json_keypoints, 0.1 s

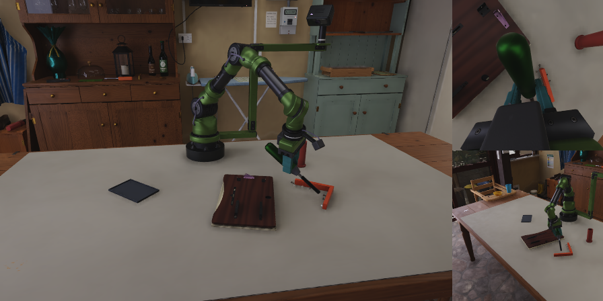R 387 248 100, -29 10 -95, -67 69 27, 32. Camera 1257 -93 507, -92 14 -36, 15 99 0
{"arm": {"points": [421.5, 235.8, 214.7, 404.4, 229.6, 93.3, 369.5, 265.9, 107.6]}}

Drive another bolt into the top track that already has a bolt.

{"arm": {"points": [428.9, 262.9, 224.1, 410.4, 243.1, 105.2, 379.7, 271.4, 112.9]}}
